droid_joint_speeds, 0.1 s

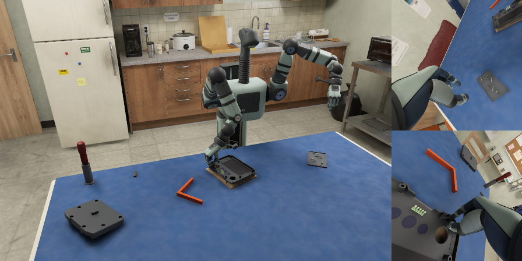R joints 138 9 17 126 56 -7 78, 403 -318 804, 1 -1 -100, 12 -99 1, 2, tips 13 28 104, 14 48 106, 6 38 53, -8 37 47. L joints 165 -3 -57 111 -67 -32 -31, 411 331 1038, -1 0 -100, -87 49 1, 13, tips 13 -21 104, 13 -58 105, 6 -37 62, -8 -34 55. Torso joints 604. Base. Camera 1583 -696 1615, -87 22 -44, 26 96 -3

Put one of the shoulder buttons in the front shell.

[0.01, 0.01, -0.01, 0.00, 0.00, 0.01, -0.01, 1.00, 0.000, 0.000, 0.000, 0.000, 0.000, 0.000, 0.000, 0.000, 0.000, 0.000, 0.000, 0.000, 0.00, 0.00, 0.00, 0.00, 0.00, 0.00, 0.00, 0.83, 0.000, 0.000, 0.000, 0.000, 0.000, 0.000, 0.000, 0.000, 0.000, 0.000, 0.000, 0.000, 0.000, 0.000, 0.000, 0.00]
